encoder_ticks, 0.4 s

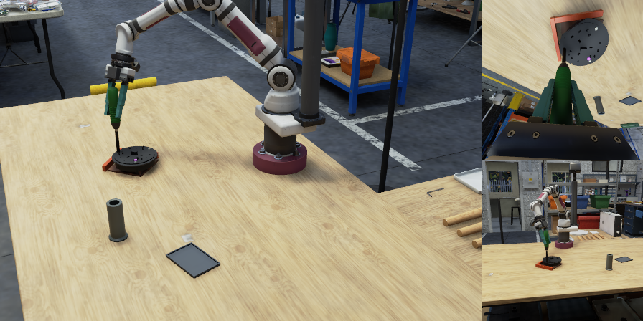R joints 33 38 82 11 66 -107, 468 -191 938, 33 27 -91, -64 77 -1, 30. Camera 764 1471 1605, -35 -82 -45, -92 40 -1
2428,2476,2978,2177,2801,834,30

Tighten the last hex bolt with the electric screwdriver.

2423,2468,2993,2180,2783,840,0
